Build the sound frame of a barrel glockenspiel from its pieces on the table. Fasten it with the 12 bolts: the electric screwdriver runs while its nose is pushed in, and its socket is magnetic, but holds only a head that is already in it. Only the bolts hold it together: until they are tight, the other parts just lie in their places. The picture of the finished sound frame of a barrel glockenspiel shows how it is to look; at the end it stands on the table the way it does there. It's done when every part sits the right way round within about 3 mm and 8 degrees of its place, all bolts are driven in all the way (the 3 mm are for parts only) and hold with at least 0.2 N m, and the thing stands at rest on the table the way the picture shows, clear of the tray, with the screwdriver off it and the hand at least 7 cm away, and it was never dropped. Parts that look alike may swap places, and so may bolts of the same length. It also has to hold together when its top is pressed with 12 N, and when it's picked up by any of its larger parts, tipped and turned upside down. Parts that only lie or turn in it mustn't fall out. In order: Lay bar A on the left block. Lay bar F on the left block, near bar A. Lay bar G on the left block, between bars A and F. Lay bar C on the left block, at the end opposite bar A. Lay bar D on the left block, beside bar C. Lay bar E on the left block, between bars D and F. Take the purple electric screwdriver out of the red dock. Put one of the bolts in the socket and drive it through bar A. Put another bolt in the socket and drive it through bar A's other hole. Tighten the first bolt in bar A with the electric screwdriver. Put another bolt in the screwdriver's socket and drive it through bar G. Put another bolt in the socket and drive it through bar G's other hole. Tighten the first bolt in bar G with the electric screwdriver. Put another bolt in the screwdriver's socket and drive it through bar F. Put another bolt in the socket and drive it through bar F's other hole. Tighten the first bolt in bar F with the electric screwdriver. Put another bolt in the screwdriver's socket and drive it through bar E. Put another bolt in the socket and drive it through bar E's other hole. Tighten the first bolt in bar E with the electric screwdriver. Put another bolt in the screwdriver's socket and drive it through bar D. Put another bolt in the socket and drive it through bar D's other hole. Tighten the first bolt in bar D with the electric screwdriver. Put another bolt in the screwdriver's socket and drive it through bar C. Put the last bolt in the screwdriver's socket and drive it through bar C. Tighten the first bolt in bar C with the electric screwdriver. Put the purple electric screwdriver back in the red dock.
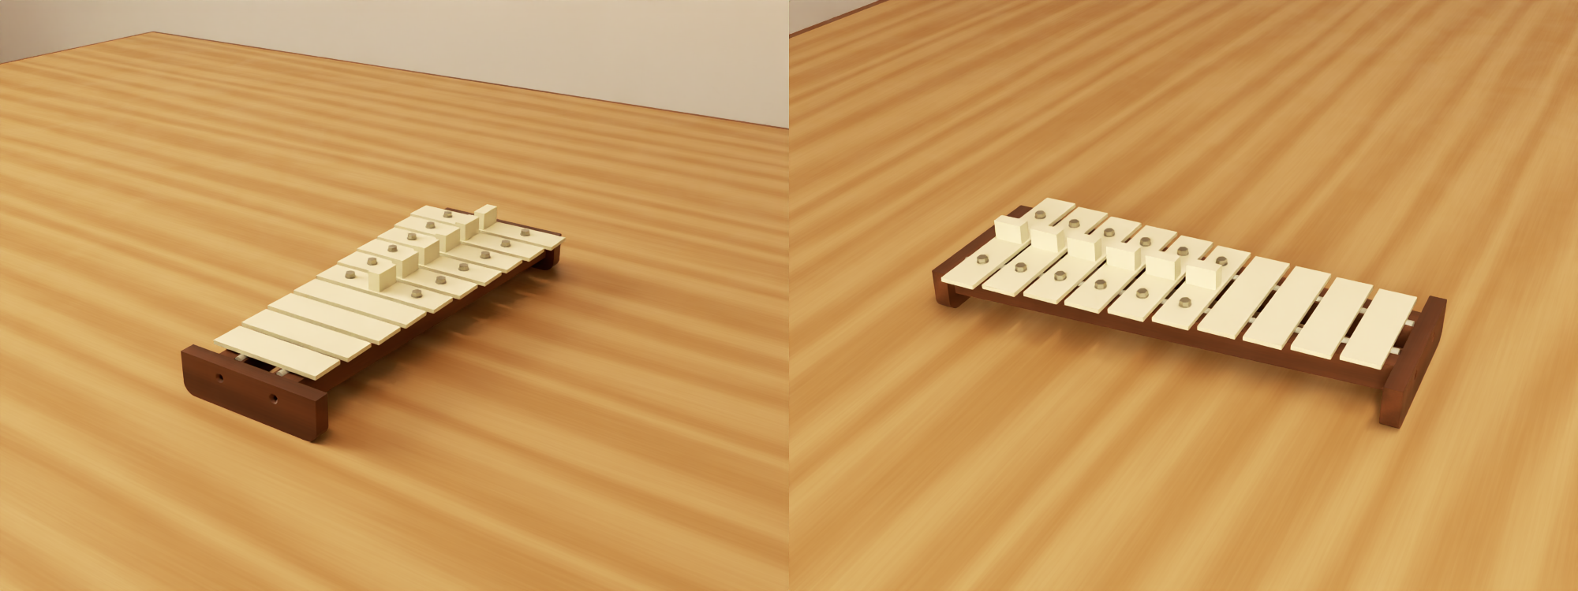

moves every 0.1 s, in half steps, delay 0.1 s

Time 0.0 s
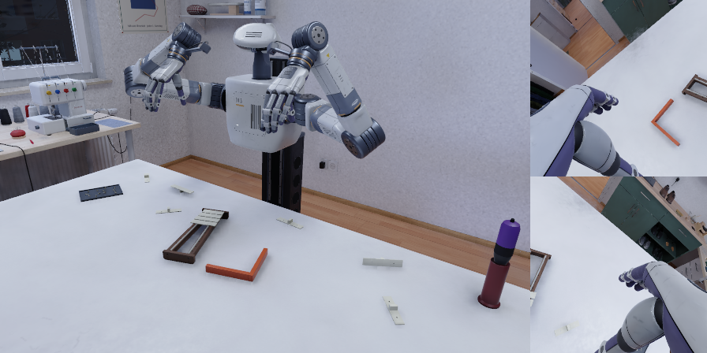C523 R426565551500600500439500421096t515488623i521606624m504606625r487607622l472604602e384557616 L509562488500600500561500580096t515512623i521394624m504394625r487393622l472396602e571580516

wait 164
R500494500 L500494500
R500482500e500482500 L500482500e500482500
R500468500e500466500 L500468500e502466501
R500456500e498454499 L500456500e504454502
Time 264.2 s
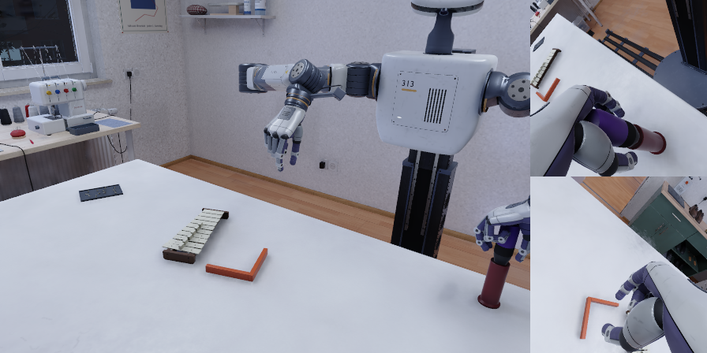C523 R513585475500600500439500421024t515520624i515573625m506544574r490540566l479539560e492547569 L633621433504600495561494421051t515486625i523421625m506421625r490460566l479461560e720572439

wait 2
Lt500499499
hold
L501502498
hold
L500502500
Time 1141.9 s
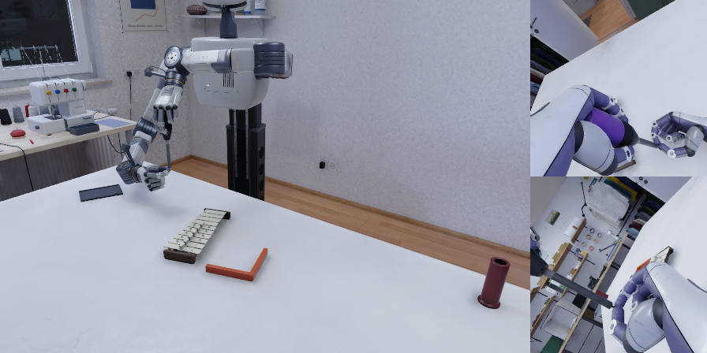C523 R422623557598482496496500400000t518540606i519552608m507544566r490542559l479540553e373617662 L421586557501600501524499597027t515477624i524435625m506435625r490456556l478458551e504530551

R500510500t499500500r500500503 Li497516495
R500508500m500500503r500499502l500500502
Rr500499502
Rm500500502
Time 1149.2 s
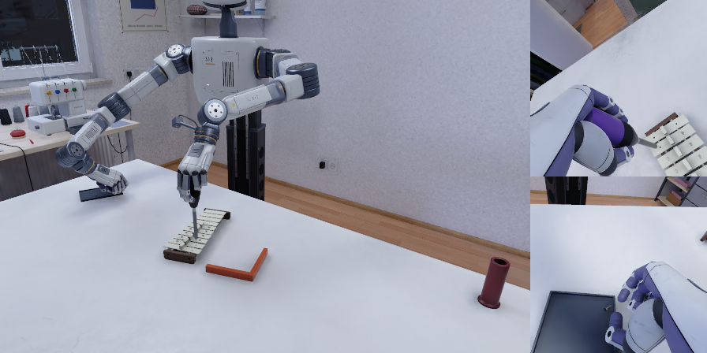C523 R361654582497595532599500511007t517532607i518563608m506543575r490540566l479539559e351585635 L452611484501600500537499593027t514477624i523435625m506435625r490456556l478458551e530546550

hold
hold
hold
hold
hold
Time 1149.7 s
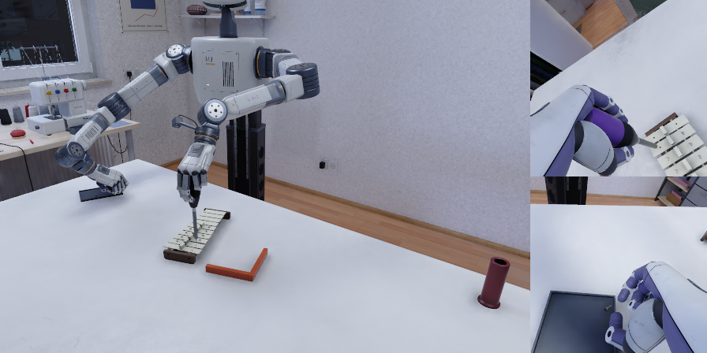C523 R361654582496595532599500511007t517532607i518563608m506543575r490540566l479539559e351585635 L452611484501600500537499593027t514477624i523435625m506435625r490456556l478458551e530546550

hold
hold
hold
hold
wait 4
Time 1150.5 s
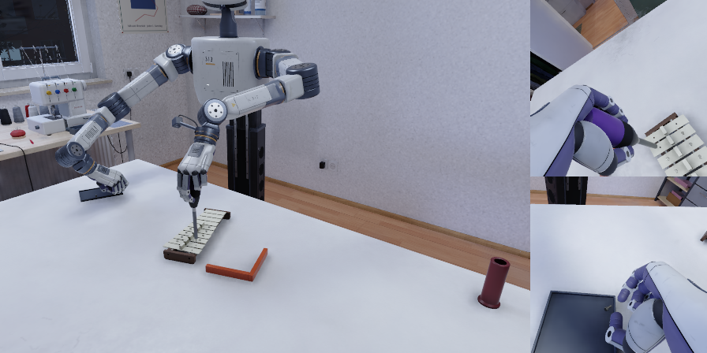C523 R361654582496595532599500511007t517532607i518563608m506543575r490540566l479539559e351585635 L452611484501600500537499593027t514477624i523435625m506435625r490456556l478458551e530546550

hold
hold
hold
hold
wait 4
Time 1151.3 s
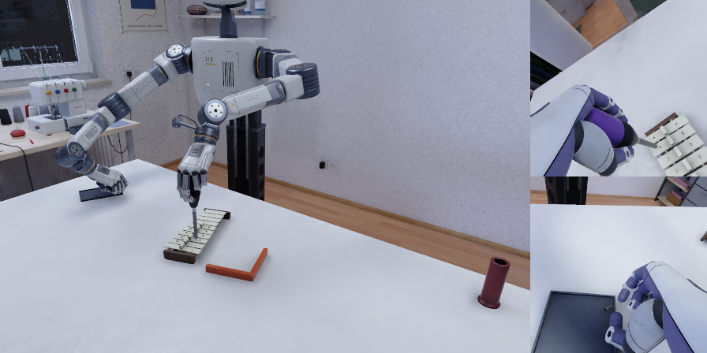C523 R361654582496595532599500511007t517532607i518563608m506543575r490540566l479539559e351585635 L452611484501600500537499593027t514477624i523435625m506435625r490456556l478458551e530546550

hold
hold
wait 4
L499502502
L499506502
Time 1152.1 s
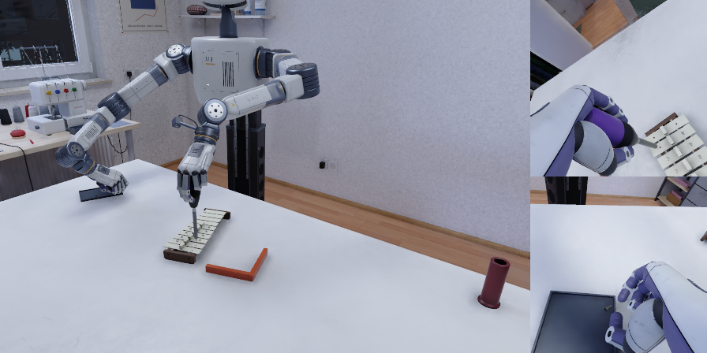C523 R361654582496595532599500511007t517532607i518563608m506543575r490540566l479539559e351585635 L452611484501600500537499593027t514477624i523435625m506435625r490456556l478458551e530546550

L498508504
L498508504
L498508504
L499506502
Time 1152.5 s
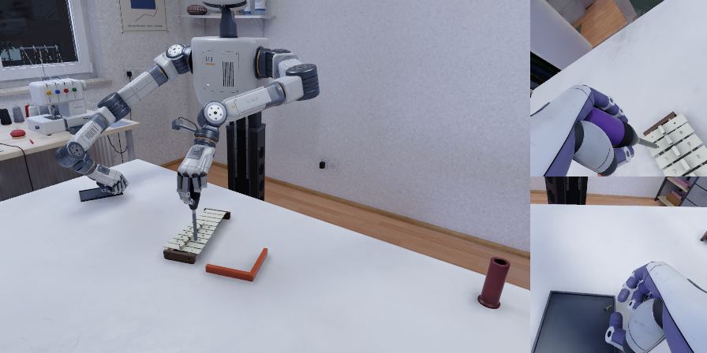C523 R361654582496595532599500511007t517532607i518563608m506543575r490540566l479539559e351585635 L452613484501600500537499593027t514477624i523435625m506435625r490456556l478458551e530547550

L500504500
L500502500
L500500500
hold
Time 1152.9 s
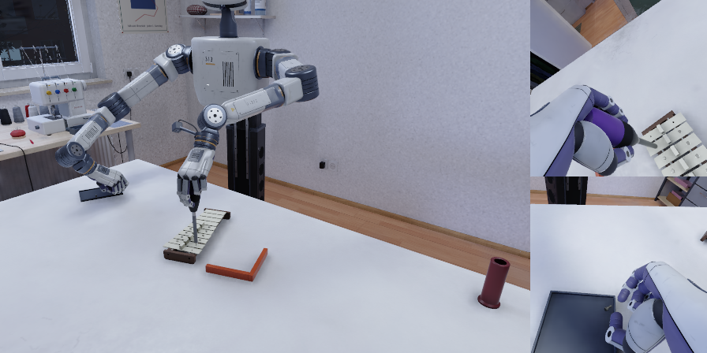C523 R361654582496595532599500511007t517532607i518563608m506543575r490540566l479539559e351585635 L452615484501600500537499593027t514477624i523435625m506435625r490456556l478458551e529548550

L501498503
hold
hold
hold
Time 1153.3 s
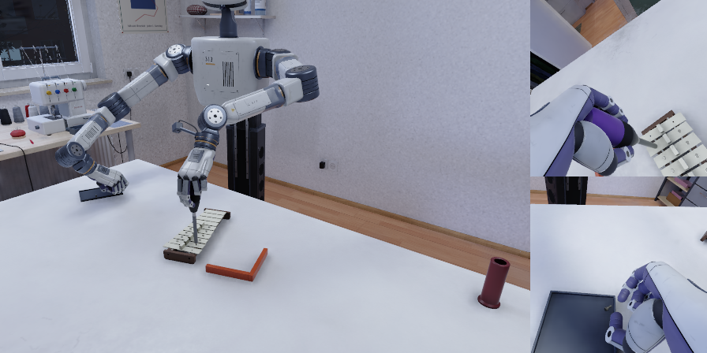C523 R361654582496595532599500511007t517532607i518563608m506543575r490540566l479539559e351585635 L452615485501600500537499593027t514477624i523435625m506435625r490456556l478458551e530548550

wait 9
L499498502
L499500502
L499502502
hold
L500500500
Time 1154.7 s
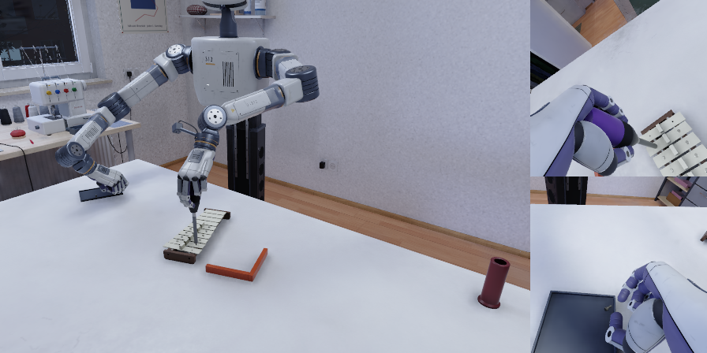C523 R361654582496595532599500511007t517532607i518563608m506543575r490540566l479539559e351585635 L452615485501600500537499593027t514477624i523435625m506435625r490456556l478458551e530548550

hold
L502498501
L502498501
hold
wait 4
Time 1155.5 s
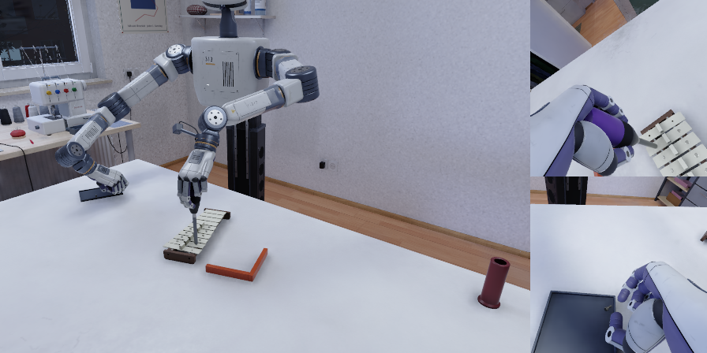C523 R361654582496595532599500511007t517532607i518563608m506543575r490540566l479539559e351585635 L452616485501600500537499593027t514477624i523435625m506435625r490456556l478458551e530548550

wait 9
L499498502
hold
hold
hold
hold
hold
L500498500
L499498497
L500500496
L498500495
R500502500 L499500493i498515495
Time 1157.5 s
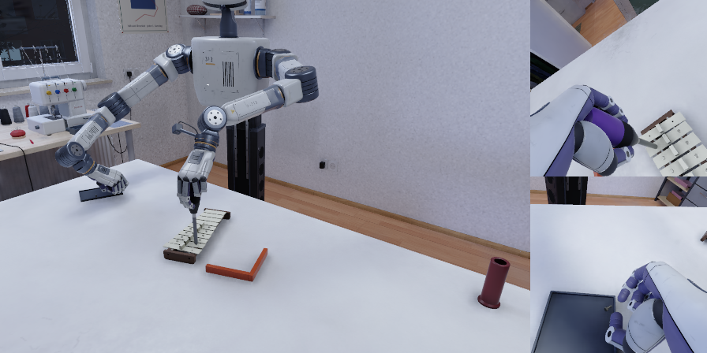C523 R361654582496595532599500511007t517532607i518563608m506543575r490540566l479539559e351585635 L452616484501600501537499593027t514477624i523435625m506436625r490456556l478458551e529548550

hold
hold
L502500501
L502500505
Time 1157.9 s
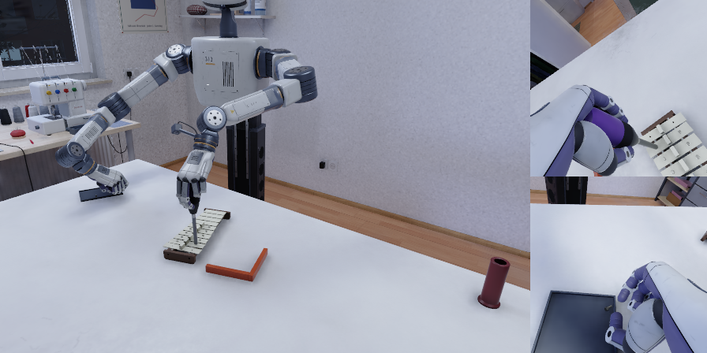C523 R361654583496595532599500511007t517532607i518563608m506543575r490540566l479539559e351585635 L452616484501600501537498593027t514477624i523436625m506436625r490456556l478458551e529549550

L502500505
hold
hold
L499500502
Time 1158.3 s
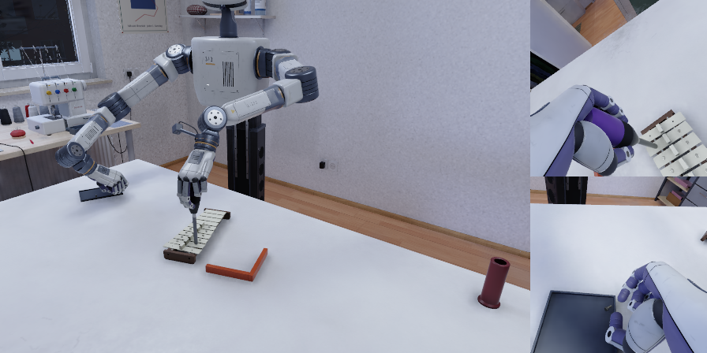C523 R361655582496595532599500511007t517532607i518563608m506543575r490540566l479539559e351586635 L452616484501600500537499593027t514477624i523435625m506435625r490456556l478458551e529548550

hold
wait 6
Lt503465487
L501502503
L503502503
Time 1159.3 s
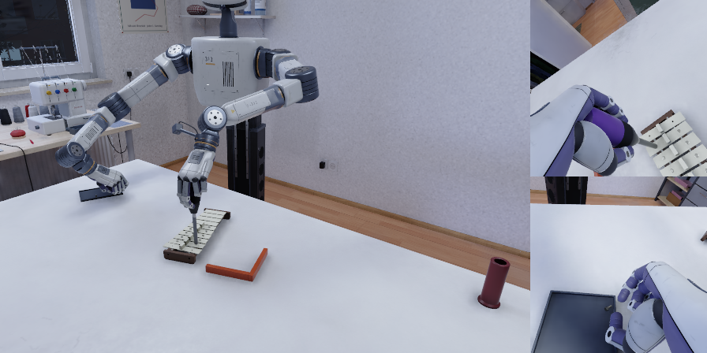C523 R361655582496595532599500511007t517532607i518563608m506543575r490540566l479539559e351585635 L452616485501600500537499593027t514477624i523435625m506435625r490456556l478458551e530548550

L504502506
L503502508
L503502508
Li498516495
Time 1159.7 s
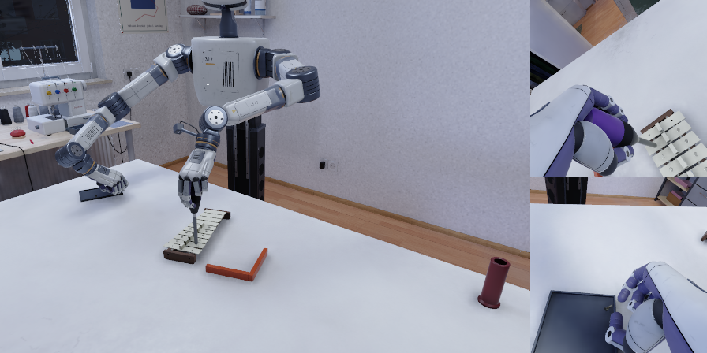C523 R361655582496595532599500511007t517532607i518563608m506543575r490540566l479539559e351585635 L452616486501600499537500593027t514477624i524435625m506435625r490456556l478458551e531548551

L500502500
L499502493
L499502493
L500502496
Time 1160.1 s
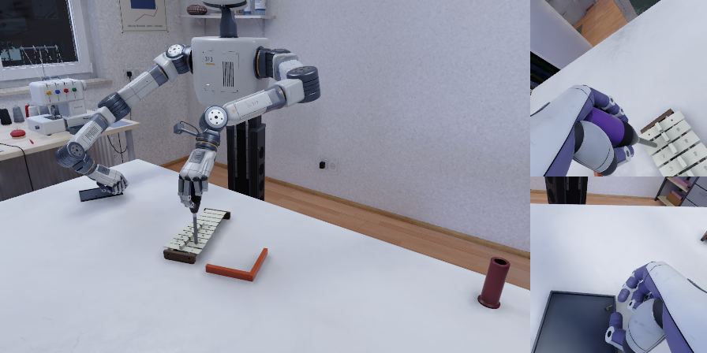C523 R361654583496595532599500511007t517532607i518563608m506543575r490540566l479539559e351585635 L452616485501600500537500593027t514477624i524435625m506435625r490456556l478458551e530549550

hold
hold
hold
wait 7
L499502497t504466487
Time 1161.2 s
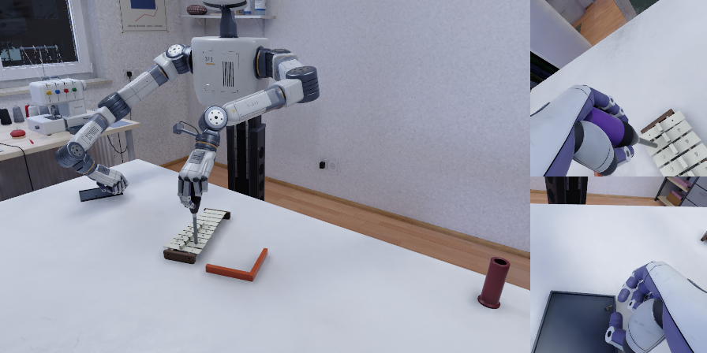C523 R361654583496595532599500511007t517532607i518563608m506543575r490540566l479539559e351585635 L452616485501600500537499593027t514477624i524435625m506435625r490456556l478458551e530549550

L496500494i497516494
L497500492
L497500492t503465487
L499500493
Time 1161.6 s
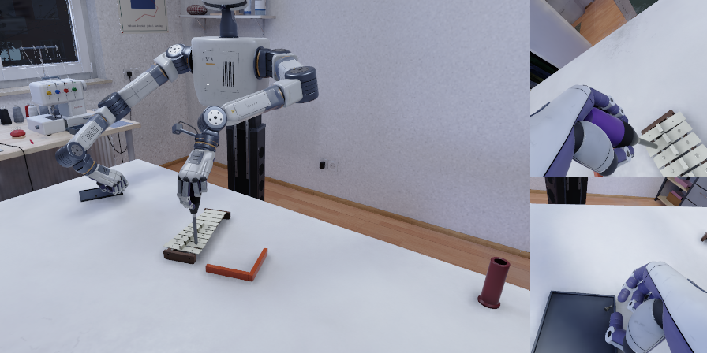C523 R361654583496595532599500511007t517532607i518563608m506543575r490540566l479539559e351585635 L452616484501600501537499593027t515478624i524436625m506436625r490456556l478458551e529549550

Li498515495
L500500500
L502500505
hold
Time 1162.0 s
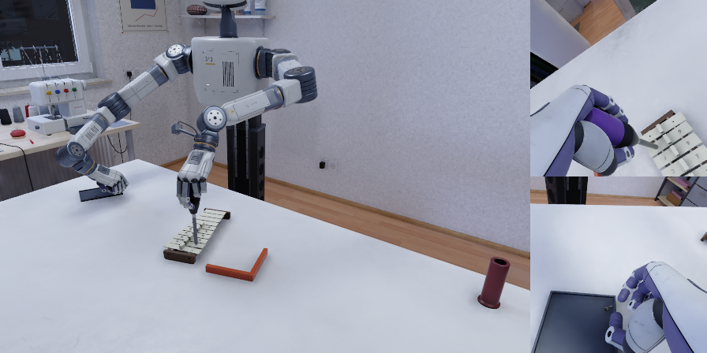C523 R361654583496595532599500511007t517532607i518563608m506543575r490540566l479539559e351585635 L452616484502600501537498593027t515477624i524436625m506436625r490456556l478458551e529549550

hold
L499500502
hold
hold
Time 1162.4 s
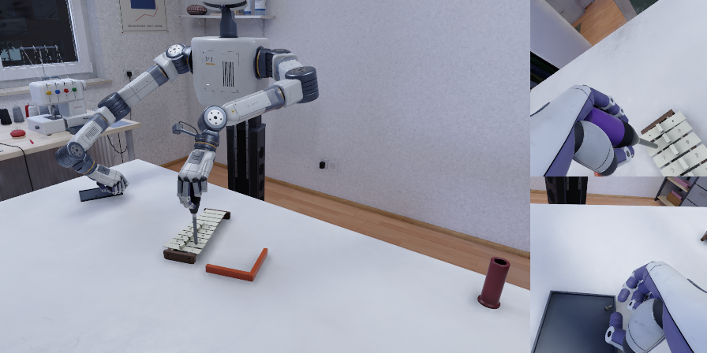C523 R361654582496595532599500511007t517532607i518563608m506543575r490540566l479539559e351585635 L452616485501600500537499593027t515477624i524436625m506436625r490456556l478458551e529549550

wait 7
L500504500
L502506501t504465487
hold
L502508501
L502510501
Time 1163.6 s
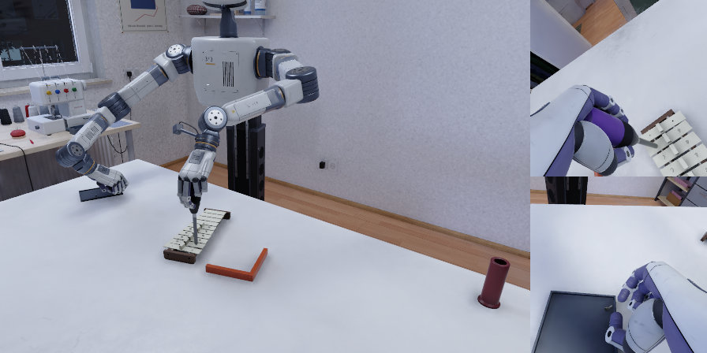C523 R361654583496595532599500511007t517532607i518563608m506543575r490540566l479539559e351585635 L452616485501600500537500593027t515477624i524436625m506436625r490456556l478458551e530549550

L502510501
L502510501
hold
L500510500
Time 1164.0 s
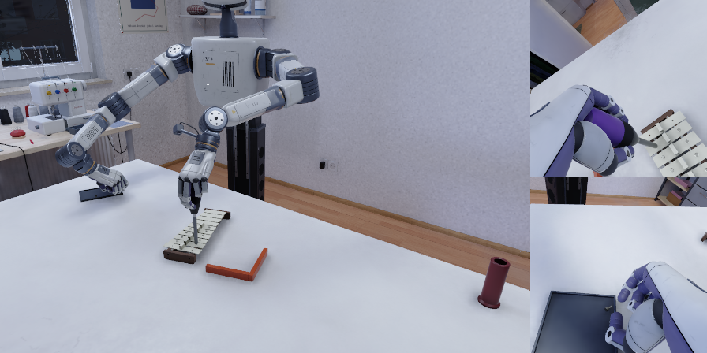C523 R361654583496595532599500511007t517532607i518563608m506543575r490540566l479539559e351585635 L452616485501600500537500593027t515477624i524436625m506436625r490456556l478458551e530549550

hold
hold
hold
hold
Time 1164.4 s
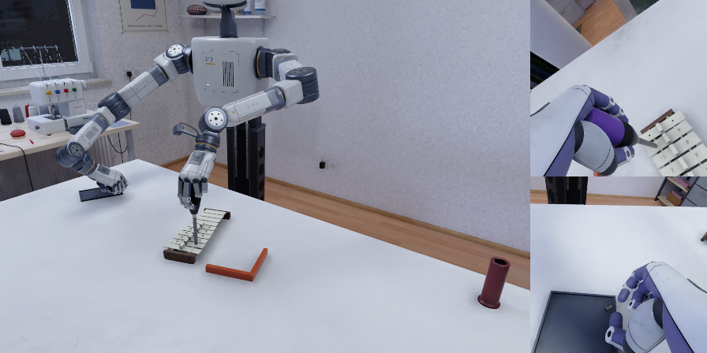C523 R361654583496595532599500511007t517532607i518563608m506543575r490540566l479539559e351585635 L452616485501600500537500593027t515477624i524436625m506436625r490456556l478458551e530549550

hold
hold
hold
L502510501
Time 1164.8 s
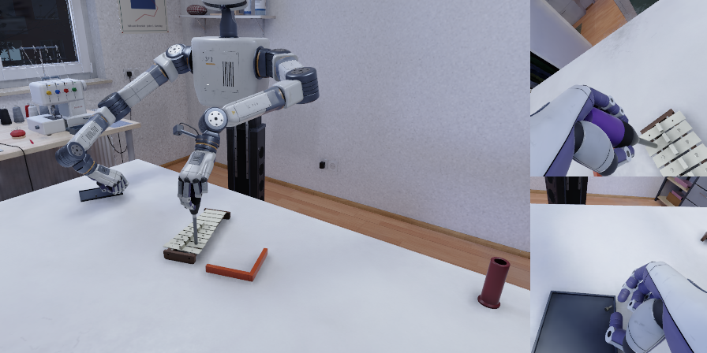C523 R361654583496595532599500511007t517532607i518563608m506543575r490540566l479539559e351585635 L452616485501600500537500593027t515477624i524436625m506436625r490456556l478458551e530549550

hold
hold
hold
L499510502
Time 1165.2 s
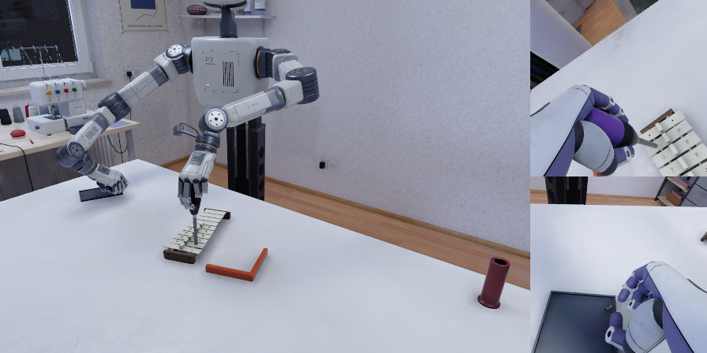C523 R361654583496595532599500511007t517532607i518563608m506543575r490540566l479539559e351585635 L452617485501600500537500593027t515477624i524436625m506436625r490456556l478458551e530549550

hold
hold
L502508501
hold
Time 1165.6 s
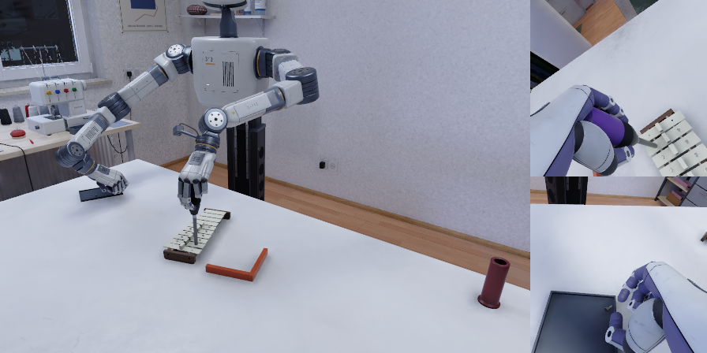C523 R361654583496595532599500511007t517532607i518563608m506543575r490540566l479539559e351585635 L452617485501600500537500593027t515477624i524436625m506436625r490456556l478458551e530550550

L500510500
Li497516495
hold
L502508501
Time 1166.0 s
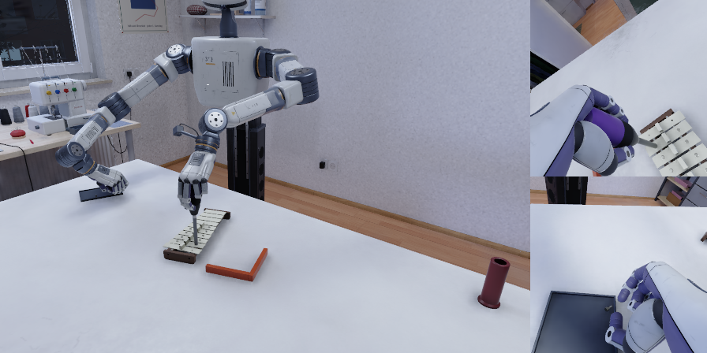C523 R361654583496595532599500511007t517532607i518563608m506543575r490540566l479539559e351585635 L452617485501600500537500593027t515477624i524435625m506436625r490456556l478458551e530550550

hold
hold
hold
hold
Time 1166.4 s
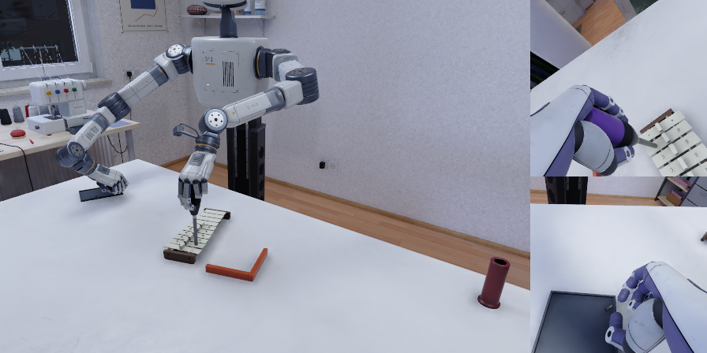C523 R361654583496595532599500511007t517532607i518563608m506543575r490540566l479539559e351585635 L452617485501600500537500593027t515477624i524435625m506436625r490456556l478458551e530550550

hold
Lt499465486i498517494m500511495
L497508503t495465487
Lt498465486
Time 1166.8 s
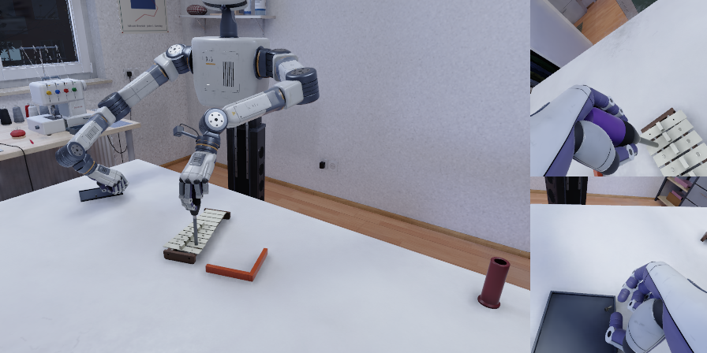C523 R361654583496595532599500511007t517532607i518563608m506543575r490540566l479539559e351585635 L453617485501600500537500593027t518477624i524435625m505436625r490456556l478458551e530550550

L500510500m501512495
hold
hold
hold
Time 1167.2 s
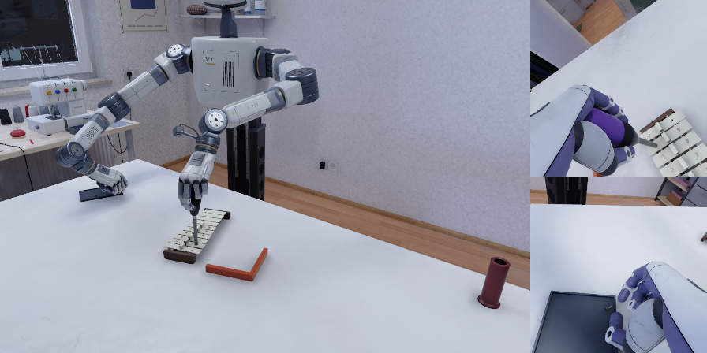C523 R361654583496595532599500511007t517532607i518563608m506543575r490540566l479539559e351585635 L452617485501600500537500593027t515478624i524435625m507436625r490456556l478458551e530550550

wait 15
L499508502
L499504502502496501500
L500502500502492501500
L499500502500492500500m499513495
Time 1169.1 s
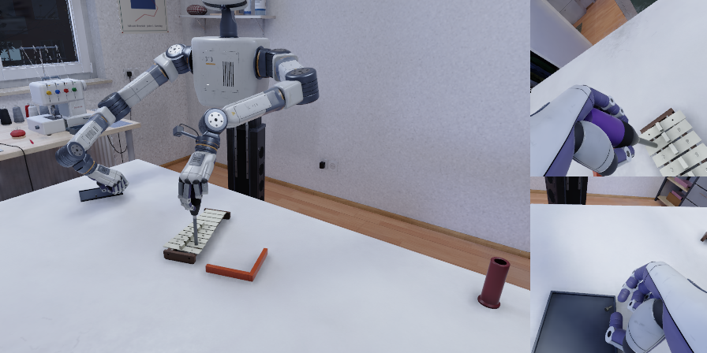C523 R361654583496595532599500511007t517532607i518563608m506543575r490540566l479539559e351585635 L452617485501600500535500594027t515477624i524435625m507435625r490456556l478458551e529550550

L499498502500494500500
L500500500500506500500
L500500500500512500500
L502498501500500500500
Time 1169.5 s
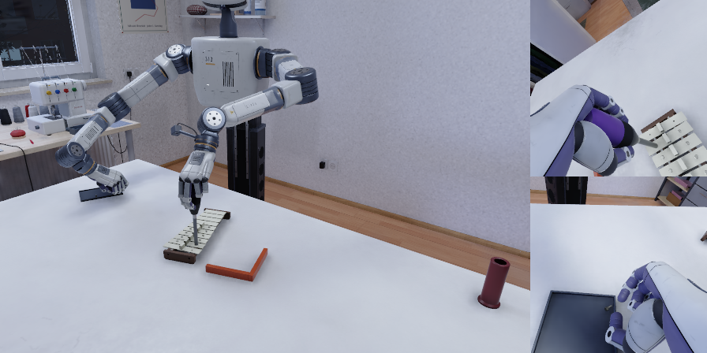C523 R361655582496595532599500511007t517532607i518563608m506543575r490540566l479539559e351585635 L452617485501600500536500593027t515477624i524435625m507435625r490456556l478458551e530550550

L499498502502490501500
L499496502500502500500
R500500500498500499500 L500496500500514500500
L500496500500502500500e498492499
